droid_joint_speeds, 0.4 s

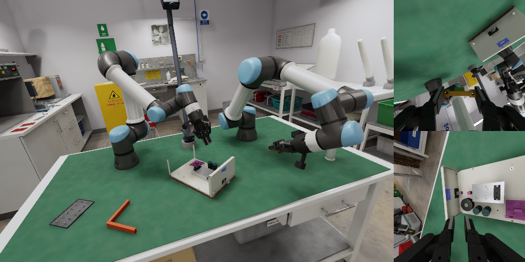R joints 46 1 127 159 104 -74, 367 10 962, 53 19 -83, -74 -39 -55, 18. L joints -4 38 68 48 77 -22, 566 267 946, -80 -29 -52, 4 -90 43, 56. Camera 1167 -251 1360, -89 24 -38, 29 95 -8

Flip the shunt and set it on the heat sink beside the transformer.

[0.17, 0.13, 0.04, 0.67, 0.30, 0.06, 0.79, 0.13, 0.21, -0.26, -0.61, -0.19, 0.29, 0.46]
